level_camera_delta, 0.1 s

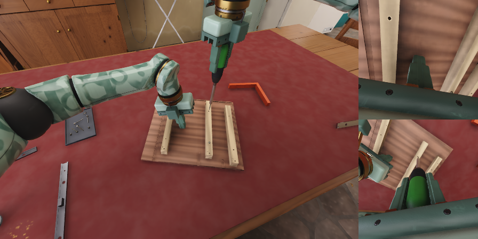R 109 232 390, 0 100 0, 79 0 61, 30. L 11 427 335, 25 97 -4, 95 -26 -16, 0. Base. Head -8 50. Camera 1208, 0 77 64, 100 0 0

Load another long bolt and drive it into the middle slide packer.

R499501501500500500490 L499504501500500501500 B500500500 E501500
